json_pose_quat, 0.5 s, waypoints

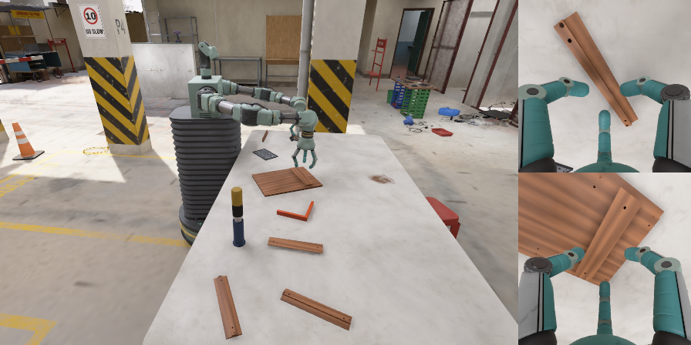R 565 -472 88, -3 0 -100, 96 29 -3, 64, tips 0 -40 147, 34 20 147, -35 20 147. L 630 103 23, 1 0 -100, 95 31 1, 47, tips 0 31 133, 27 -16 133, -27 -16 133. Base. Camera 299 -1728 702, 2 88 -47, 100 -3 0
{"right": {"position": [0.565, -0.472, 0.088], "rotation": [0.013, -0.597, -0.802, 0.008], "gripper": 0.064, "thumb": [0.000, -0.040, 0.147], "index": [0.034, 0.020, 0.147], "middle": [-0.035, 0.020, 0.147]}, "left": {"position": [0.630, 0.103, 0.023], "rotation": [0.004, 0.587, 0.809, 0.005], "gripper": 0.047, "thumb": [0.000, 0.031, 0.133], "index": [0.027, -0.016, 0.133], "middle": [-0.027, -0.016, 0.133]}, "base": [0.000, 0.000, 0.000]}

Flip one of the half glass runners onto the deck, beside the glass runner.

{"left": {"position": [0.630, 0.101, -0.001], "rotation": [0.005, 0.588, 0.809, 0.009]}}
